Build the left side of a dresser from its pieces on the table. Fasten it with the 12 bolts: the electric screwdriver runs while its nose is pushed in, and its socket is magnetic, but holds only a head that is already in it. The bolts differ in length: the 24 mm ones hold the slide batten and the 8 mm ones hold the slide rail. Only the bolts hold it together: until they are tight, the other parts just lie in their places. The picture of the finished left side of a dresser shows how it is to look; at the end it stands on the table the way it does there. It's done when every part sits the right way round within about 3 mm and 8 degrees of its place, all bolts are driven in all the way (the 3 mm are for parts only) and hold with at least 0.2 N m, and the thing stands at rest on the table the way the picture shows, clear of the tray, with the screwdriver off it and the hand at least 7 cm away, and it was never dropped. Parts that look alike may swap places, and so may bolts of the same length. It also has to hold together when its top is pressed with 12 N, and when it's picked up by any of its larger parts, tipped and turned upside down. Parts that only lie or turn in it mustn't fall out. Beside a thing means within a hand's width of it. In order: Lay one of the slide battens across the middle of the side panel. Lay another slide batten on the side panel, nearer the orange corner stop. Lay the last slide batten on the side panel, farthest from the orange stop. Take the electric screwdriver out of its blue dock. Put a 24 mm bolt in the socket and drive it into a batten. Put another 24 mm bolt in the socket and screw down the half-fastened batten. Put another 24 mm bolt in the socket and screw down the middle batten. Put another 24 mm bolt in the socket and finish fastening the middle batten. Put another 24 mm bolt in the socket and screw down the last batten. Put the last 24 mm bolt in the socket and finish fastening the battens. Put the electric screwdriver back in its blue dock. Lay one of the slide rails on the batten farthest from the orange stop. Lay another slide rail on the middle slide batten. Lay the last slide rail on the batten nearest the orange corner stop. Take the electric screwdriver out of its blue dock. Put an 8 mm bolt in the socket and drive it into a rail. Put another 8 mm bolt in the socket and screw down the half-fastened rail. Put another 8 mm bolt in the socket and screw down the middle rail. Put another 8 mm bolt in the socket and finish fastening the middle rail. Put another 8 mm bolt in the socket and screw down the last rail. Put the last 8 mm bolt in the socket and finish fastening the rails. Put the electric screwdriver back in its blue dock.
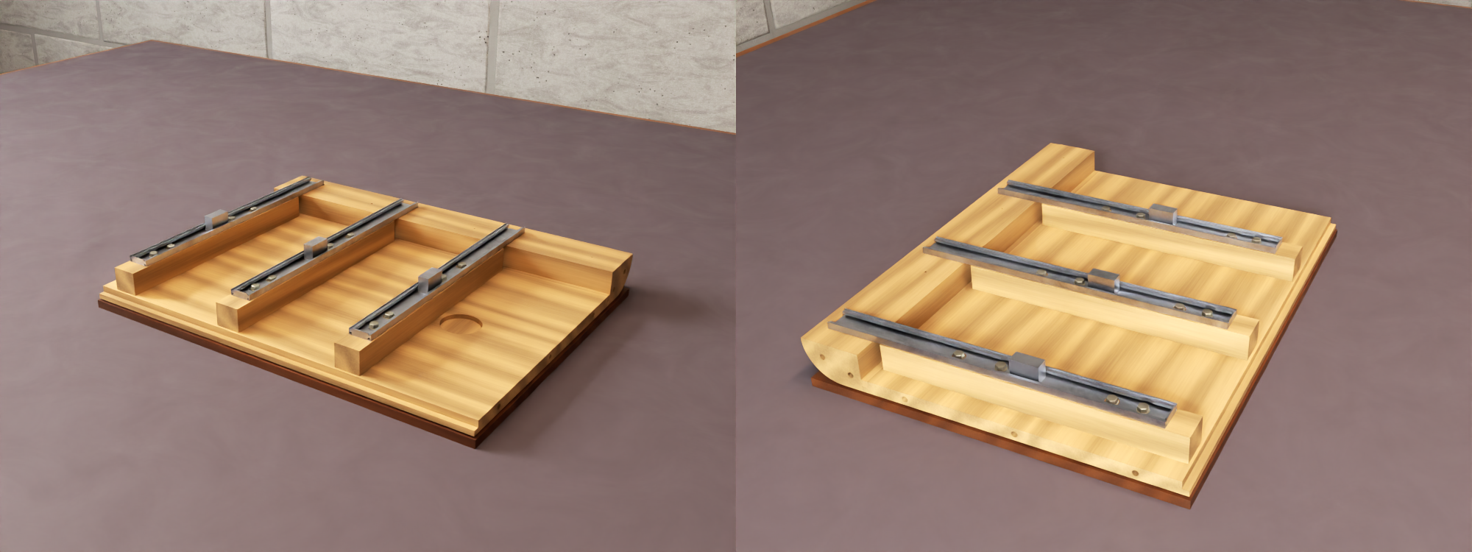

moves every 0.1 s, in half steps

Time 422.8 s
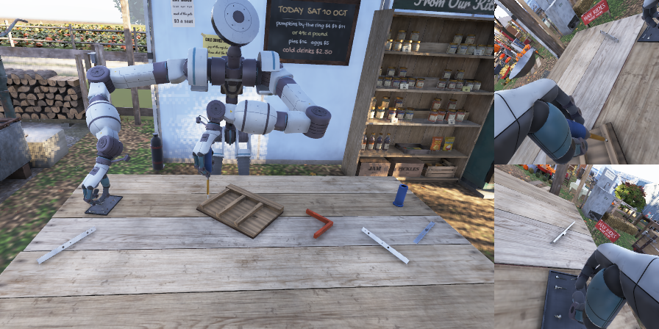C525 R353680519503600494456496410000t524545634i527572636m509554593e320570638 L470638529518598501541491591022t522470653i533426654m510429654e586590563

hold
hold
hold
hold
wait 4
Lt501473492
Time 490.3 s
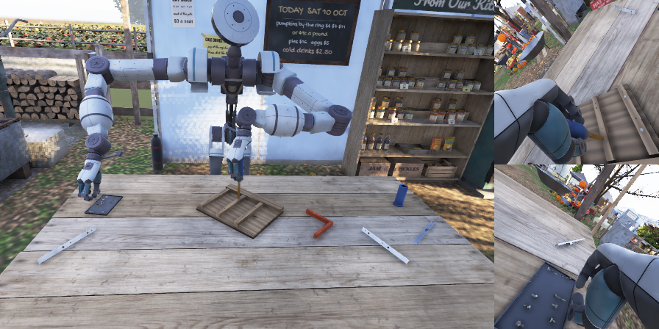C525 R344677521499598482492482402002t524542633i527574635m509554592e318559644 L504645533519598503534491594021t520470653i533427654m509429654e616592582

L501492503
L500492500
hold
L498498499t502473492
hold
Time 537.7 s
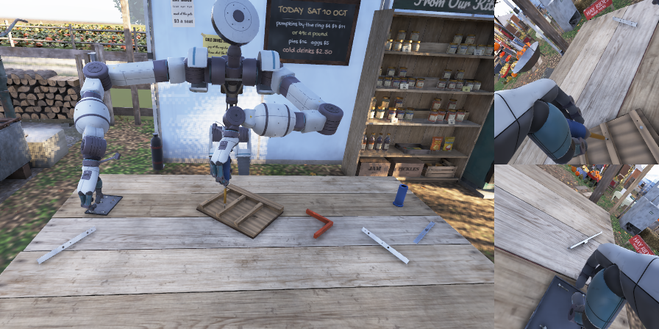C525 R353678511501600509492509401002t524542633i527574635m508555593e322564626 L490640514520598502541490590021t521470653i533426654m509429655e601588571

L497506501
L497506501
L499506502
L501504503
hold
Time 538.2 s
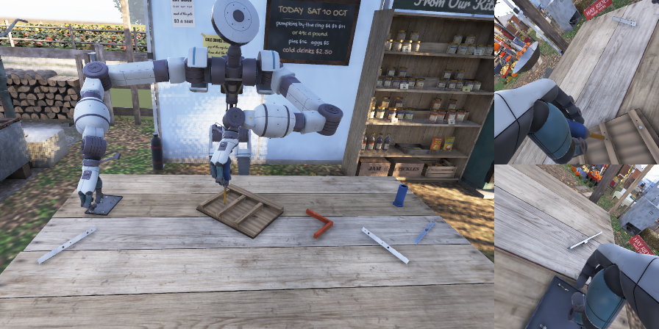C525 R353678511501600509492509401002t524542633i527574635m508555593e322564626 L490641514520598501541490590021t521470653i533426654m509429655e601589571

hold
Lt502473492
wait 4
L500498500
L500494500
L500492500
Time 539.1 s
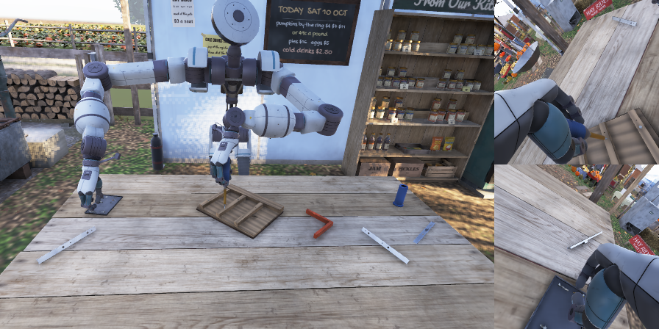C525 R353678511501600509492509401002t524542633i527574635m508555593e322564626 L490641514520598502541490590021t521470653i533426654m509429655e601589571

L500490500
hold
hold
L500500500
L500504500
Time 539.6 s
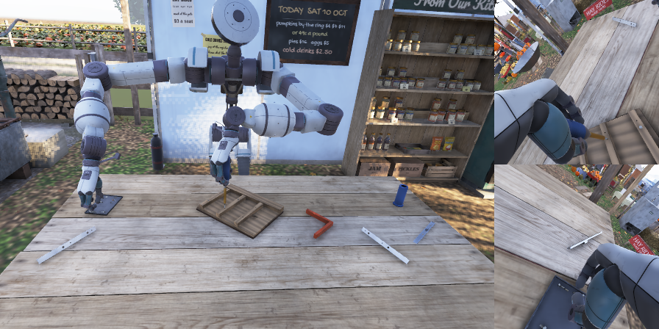C525 R353678511501600509492509401002t524542633i527574635m508555593e322564626 L490640514520598502542490590021t521470653i533426654m509429655e601588571

L500506500
L500504500
L500504500
hold
L499502502
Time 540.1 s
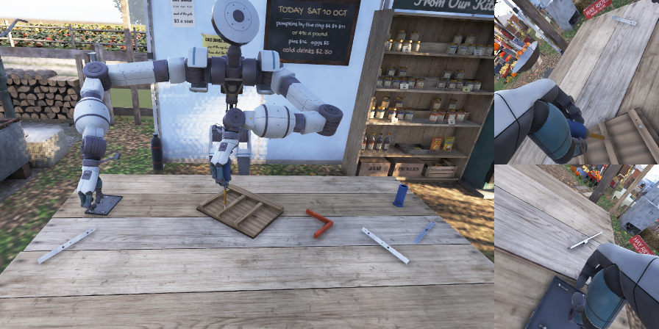C525 R353678511501600509492509401002t524542633i527574635m508555593e322564626 L490642514520598502541490590021t521470653i533426654m509429655e601589571

hold
hold
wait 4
L500502500
L501506498
L501510498
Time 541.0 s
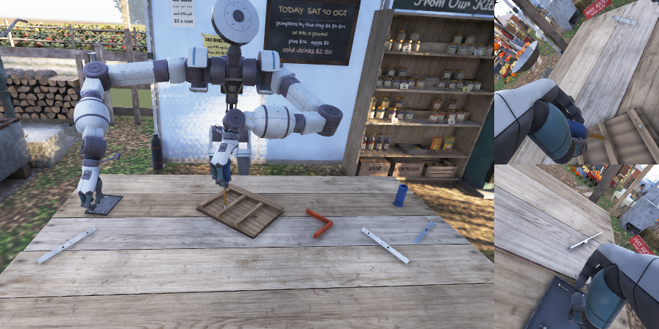C525 R353678511501600509492509401002t524542633i527574635m508555593e322564626 L490643514520598502541490590021t521470653i533426654m509429655e601590571

L500510500
L500510500e500500496
L501508498
L501506498
L501502498
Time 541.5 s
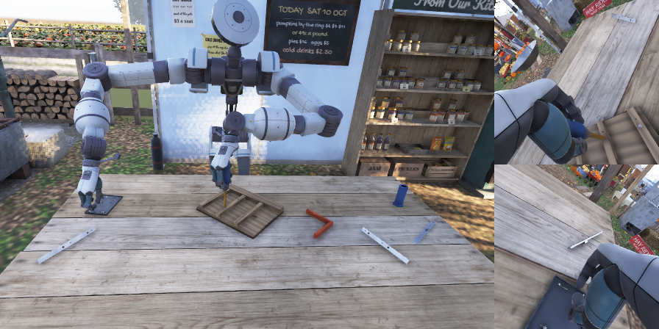C525 R353678511501600509492509401002t524542633i527574635m508555593e322565627 L490645513520598502542490590022t521470653i533426654m509429655e601590571

L502504501
L504504501
L501504503
L501504503
L499506502
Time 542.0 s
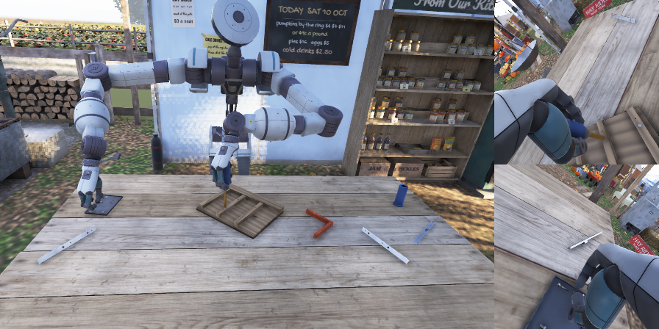C525 R353678511501600509492509401002t524542633i527574635m508555593e322565627 L490645514519598502542490590021t521470653i533426654m509429655e602591571

L499506502t503473492
L497504501
L498504499
hold
L499504497
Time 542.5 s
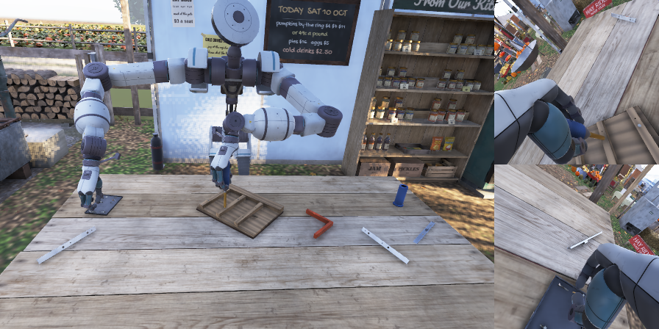C525 R353678511501600509492509401002t524542633i527574635m508555593e322565627 L490646514520598502541490590021t521470653i533426654m509429654e601591571

hold
hold
L500504500
L499504502
hold
hold
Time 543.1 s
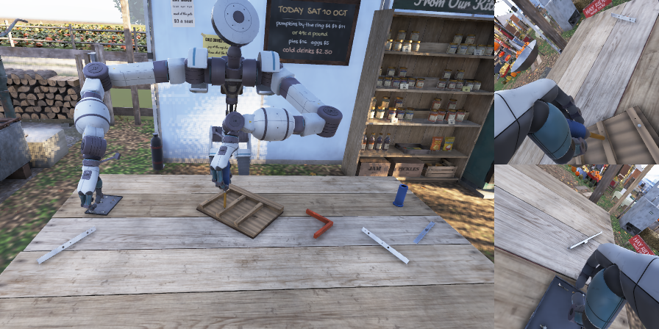C525 R353678511501600509492509401002t524542633i527574635m508555593e322565627 L490646514520598502541490590021t521470653i533426654m509429654e601591571

L502504501
L502506501
hold
L500508500
L500506500
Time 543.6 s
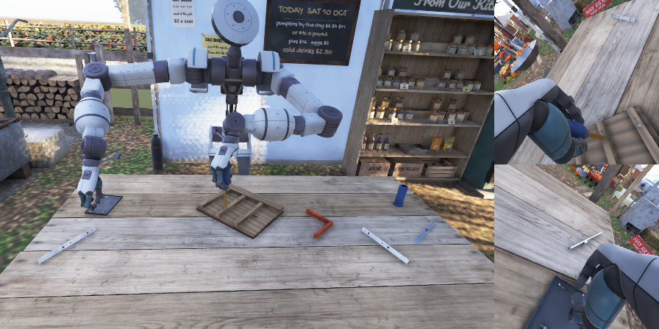C525 R353678511501600509492509401002t524542633i527574635m508555593e322565627 L490646514520598502542490590021t521470653i533426654m509429654e601591571

hold
L500506500
hold
hold
L500506500
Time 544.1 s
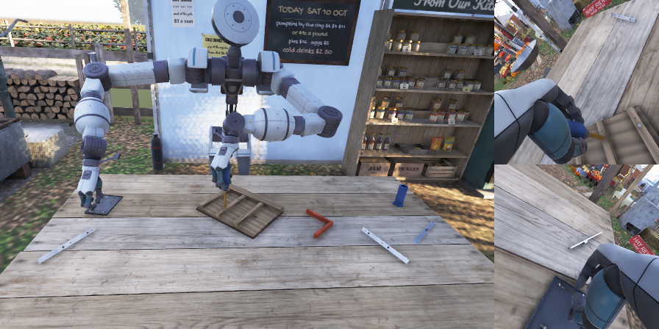C525 R353678511501600509492509401002t524542633i527574635m508555593e322565627 L490646514520598502541490590021t521470653i533426654m509429654e601591571

L500508500
hold
hold
L499506502
hold
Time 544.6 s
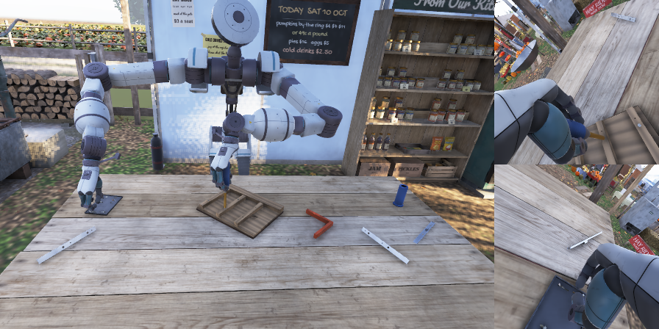C525 R353678511501600509492509401002t524542633i527574635m508555593e322565627 L490646514520598502541490590021t521470653i533426654m509429654e601591571

hold
hold
L500506500
hold
hold
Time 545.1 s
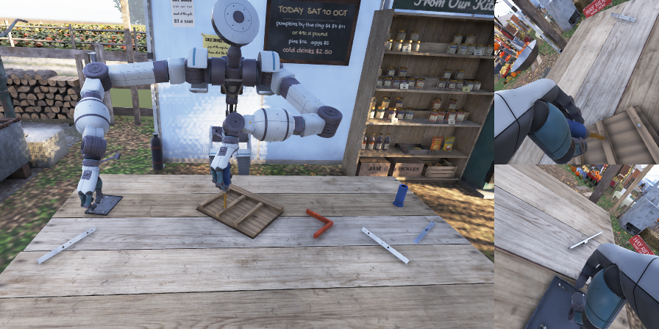C525 R353678511501600509492509401002t524542633i527574635m508555593e322565627 L490646514520598501541490590021t521470653i533426654m509429654e601591571

L500508500
hold
hold
hold
hold
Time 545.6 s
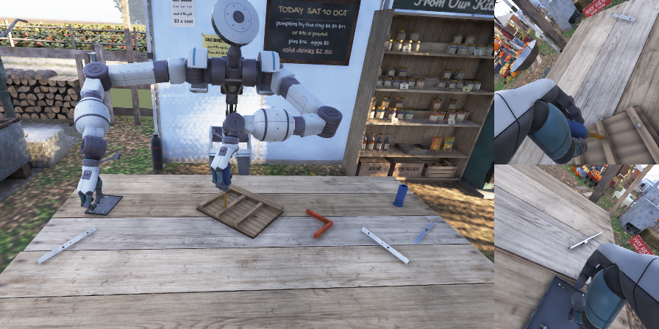C525 R353678511501600509492509401002t524542633i527574635m508555593e322565627 L490647514520598502541490590021t521470653i533426654m509429654e601591571

hold
L501506498
hold
hold
L500506500
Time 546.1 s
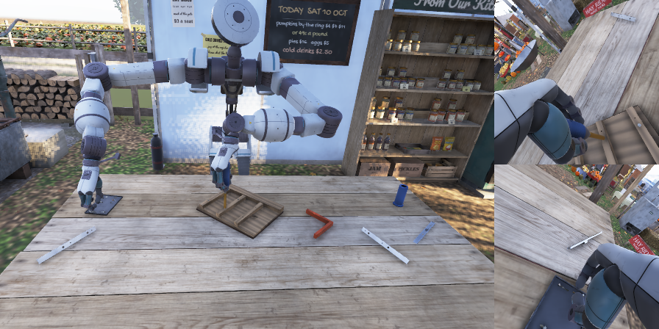C525 R353678511501600509492509401002t524542633i527574635m508555593e322565627 L490647514520598502541490590021t521470653i533426654m509429654e601592571

hold
hold
L500506500
hold
hold
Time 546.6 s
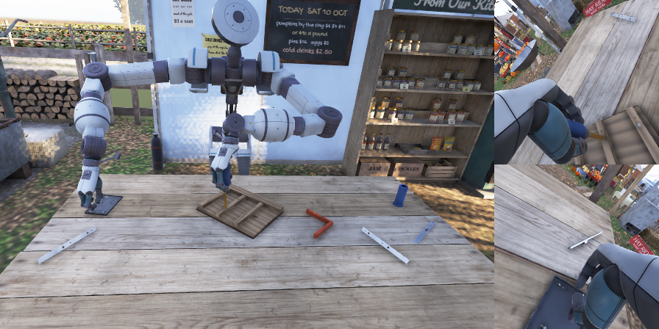C525 R353678511501600509492509401002t524542633i527574635m508555593e322565627 L490647514520598502541490590021t521470653i533426654m509429654e601592571

L500508500
hold
hold
hold
hold
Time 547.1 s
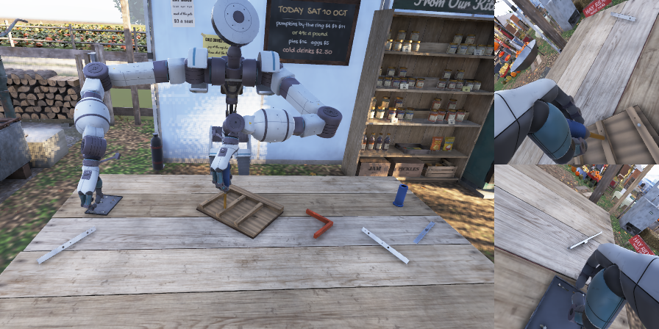C525 R353678511501600509492509401002t524542633i527574635m508555593e322565627 L490647514520598502541490590021t521470653i533426654m509429654e601592571

L502506501
hold
hold
L500506500
L500508500
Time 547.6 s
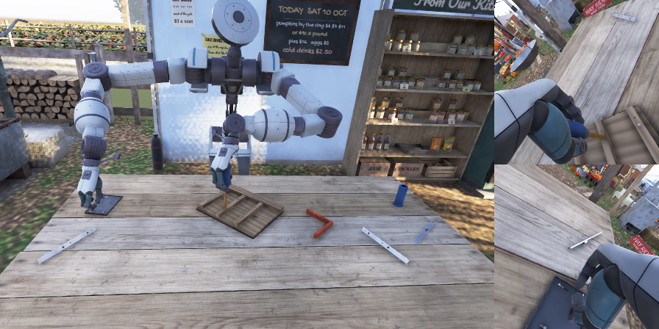C525 R353678511501600509492509401002t524542633i527574635m508555593e322565627 L490647514520598502542490590021t521470653i533426654m509429654e601592571

hold
hold
hold
hold
L497506501m500503499
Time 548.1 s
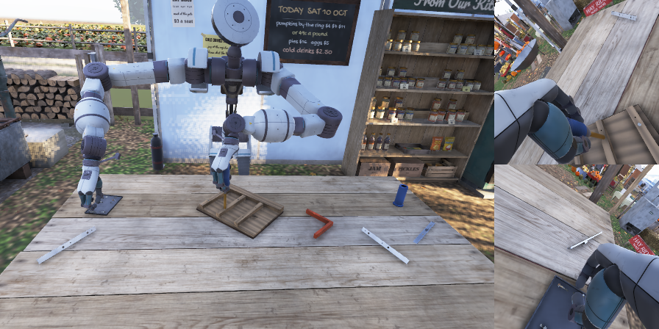C525 R353678511501600509492509401002t524542633i527574635m508555593e322565627 L491648514520598502541490591020t528469653i532425654m509432654e601592571

Lt496473492
L500506500500500500500t498473492m500505498
L500506500
hold
Lt498473492
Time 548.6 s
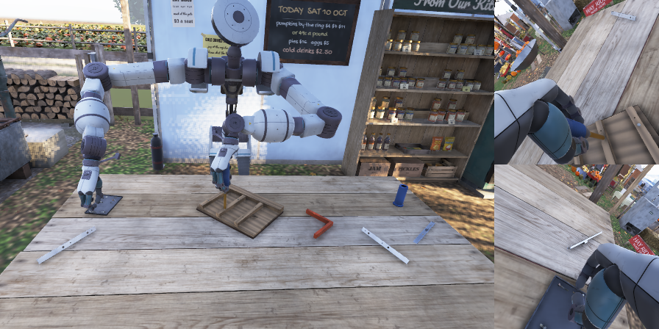C525 R353678511501600509492509401002t524542633i527574635m508555593e322565627 L490648514520598502541490591021t524470653i533425654m509430654e601592571

hold
hold
hold
Li498516494
hold
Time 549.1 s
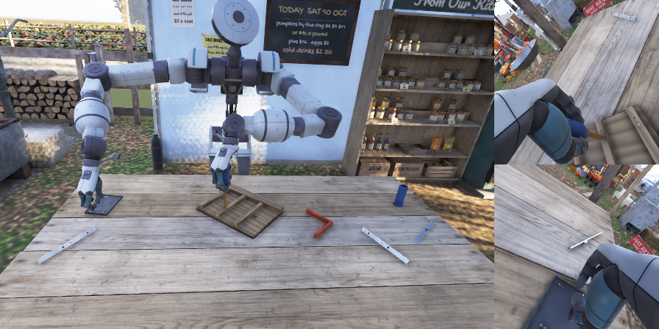C525 R353678511501600509492509401002t524542633i527574635m508555593e322565627 L490648514520598502541490591021t523470653i533426654m509430654e601592571

L500504500t498473492
L500502500t498477494i498515495
Lt499489498i499507498m500503499
Lt501500500i500499500m500501500
Lt501500500m500499500
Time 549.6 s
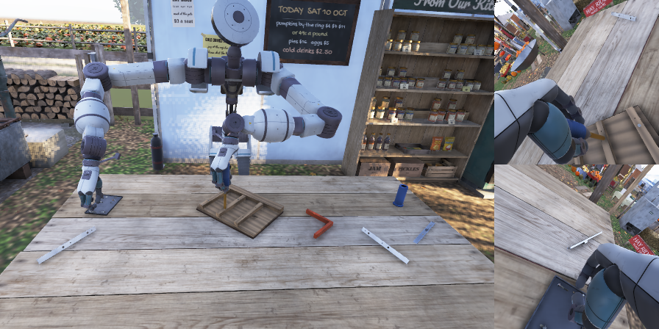C525 R353678511501600509492509401002t524542633i527574635m508555593e322565627 L490647514520598502541490591023t522471653i534426654m510430655e601592571

Lt501500500i499498500
Lm500498500
Lt500501499i500498500m500497500
Lt500504499i500493500m500492500
Lt499504500i500491500m500488500
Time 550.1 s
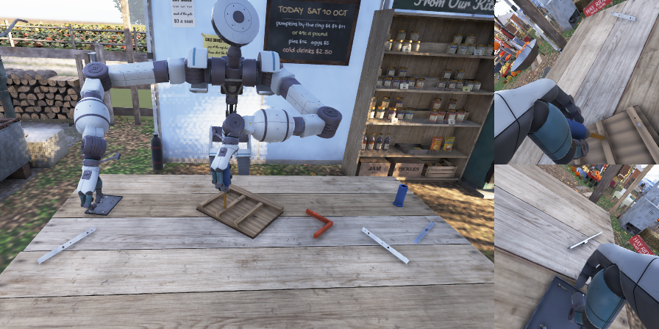C525 R353678511501600509492509401002t524542633i527574635m508555593e322565627 L490647514520598502541490591029t523473653i533422654m509426654e601592571

Lt499502500i500493500m500488500
Lt499499501m500493500
Lt499497500
Lt499496500
L500504500502500501500
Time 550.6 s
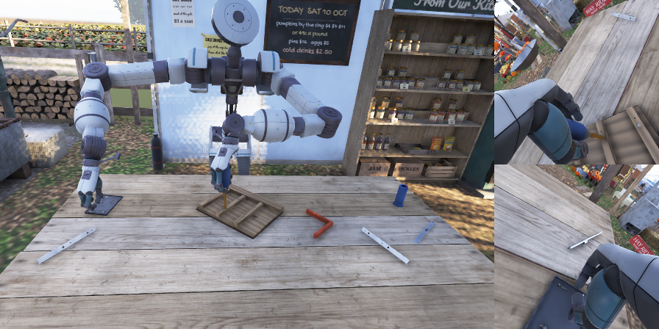C525 R353678511501600509492509401002t524542633i527574635m508555593e322565627 L490647514520598502541490591038t522474653i533415654m509415654e601592571

L499504502501500503500
L500504500501500503500
hold
L500504500
Lt500498500
Lt501498501
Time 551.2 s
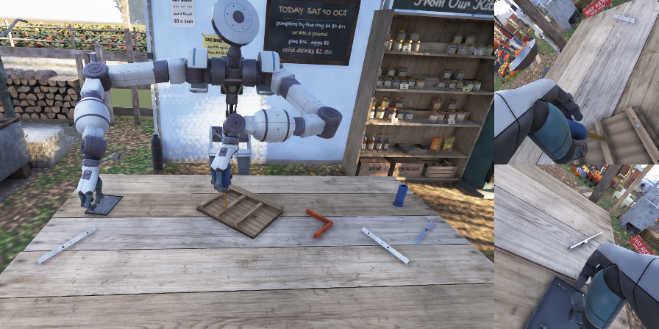C525 R353678511501600509492509401002t524542633i527574635m508555593e322565627 L490647514519598503541490590037t521472653i533415654m509415654e601592572

hold
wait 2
Lt500497499i500502500m500504500
Lt500498499i500504500m500505500
Lm500505500
Li500504500m500505500
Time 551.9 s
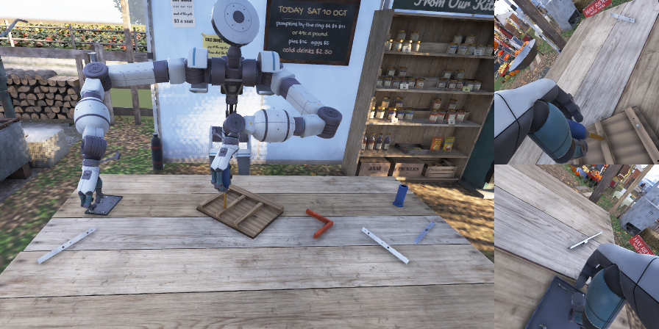C525 R353678511501600509492509401002t524542633i527574635m508555593e322565627 L490647514519598503541490590032t521472653i533418654m509419654e601592572

Lt500499500i500504500m500505500
Li500504500m500505500
Li500504500m500505500
Li500504500m500505500
Li500504500m500505500
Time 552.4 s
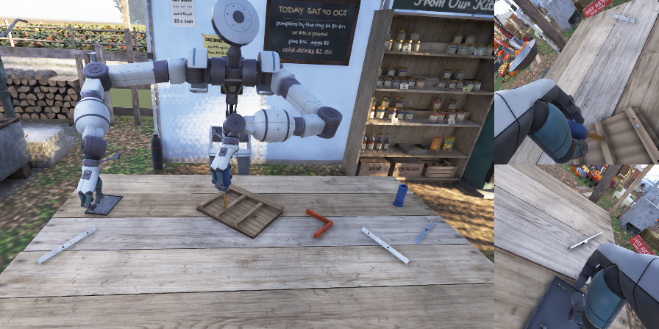C525 R353678511501600509492509401002t524542633i527574635m508555593e322565627 L490647514518598503541490590026t521472654i533425655m510427655e601592572

Li500504500m500501500
Lt500496499i501500500m499501499
Lt501486497i499504498m499506497
Lt502476494i498509496m499511495
Lt503469491i498513495m499514493
Lt503470492m499513494
hold
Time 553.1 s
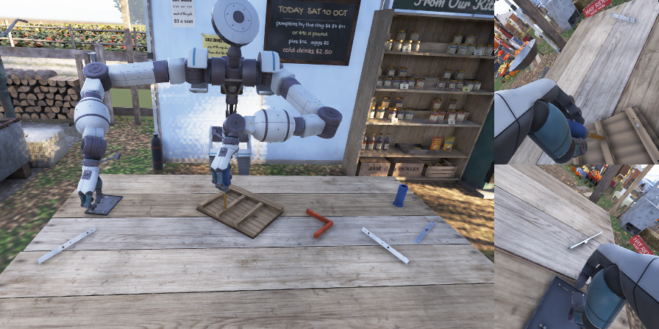C525 R353678511501600509492509401002t524542633i527574635m508555593e322565627 L490647514519598503541490590021t521469653i534426654m509429654e601592572

hold
L501500498500492500500
L501498498500484500500m499513494
L501496498499480502500e489500496
L501494498497482501500
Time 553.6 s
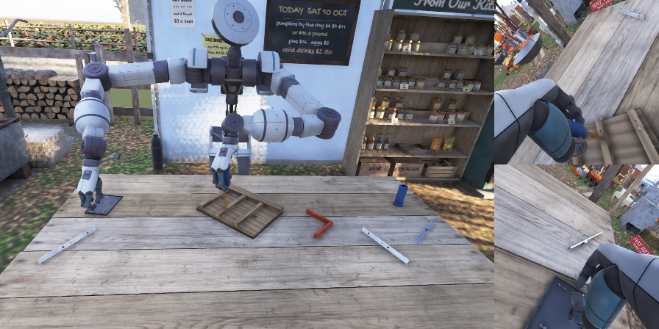C525 R353678511501600509492509401002t524542633i527574635m508555593e322565627 L490647514518598505533489594021t521469653i534426654m509428654e600593571

L500494500498494499500
L497492501500506500500
L498492499500514500500
L500492500499516502500i497513496
L499494502499508502500
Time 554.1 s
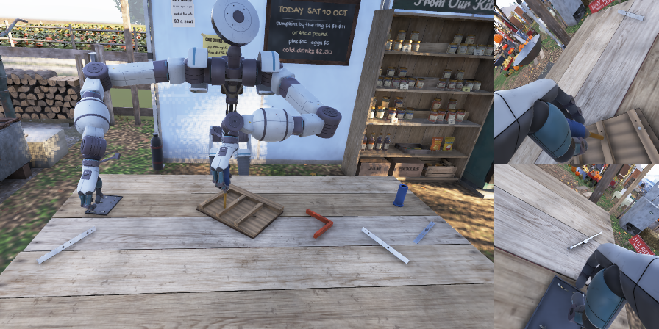C525 R353678511501600509492509401002t524542633i527574635m508555593e322564627 L490646514518598504537490592021t521469653i534426654m509428654e601592571

L500492500500496500500
L498492499500490500500
L498492499
L497492501500496500500
L499490502
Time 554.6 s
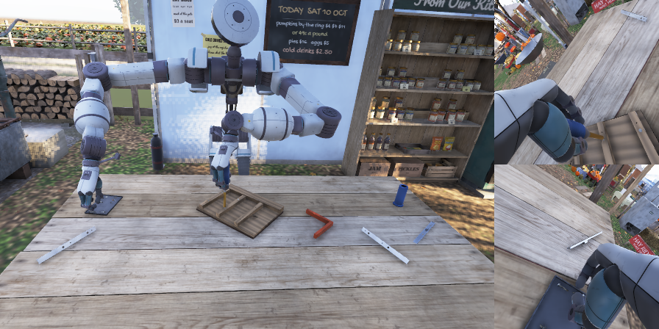C525 R353678511501600509492509401002t524542633i527574635m508555593e322564627 L490645514518598504534490594021t521469653i534426654m509428654e600592571

hold
L500496500
hold
hold
Lt502471491
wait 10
Lm499513494
hold
hold
Li498514495
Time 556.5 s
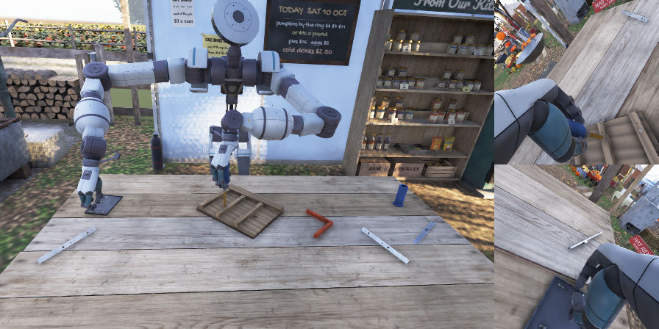C525 R353678511501600509492509401002t524542633i527574635m508555593e322564627 L490644514518598504533490594021t521469653i534426654m509428654e600591570

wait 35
Lm499512494
hold
Li497514494
hold
Lm498512495
Li497514495
hold
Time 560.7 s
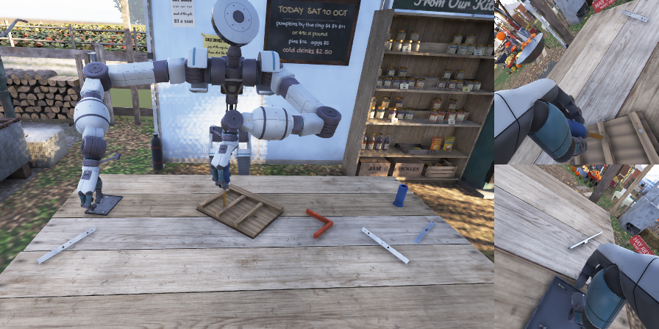C525 R353678511501600509492509401002t524542633i527574635m508555593e322564627 L490644514518598504533490594021t521469653i534426654m509428655e600591570

hold
hold
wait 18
R502500501
R514506497
R531512493
